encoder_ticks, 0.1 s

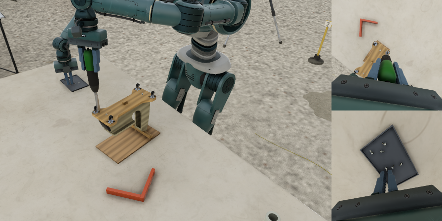R joints 77 48 -115 63 -81 56 123, 509 -404 27, -1 0 -100, -95 32 0, 8. L joints 101 18 -89 63 -90 97 -101, 589 127 364, 11 8 -99, 56 -83 0, 34. Torso joints 448. Base. Camera 899 927 800, -49 -64 -60, -79 61 0
2920,2590,742,2759,1121,2680,3442,8,3201,2257,1031,2769,1023,3156,896,34,448,0,0,2048

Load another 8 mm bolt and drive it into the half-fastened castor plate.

2920,2590,742,2760,1121,2680,3443,9,3197,2259,1030,2775,1022,3152,899,0,449,0,0,2048
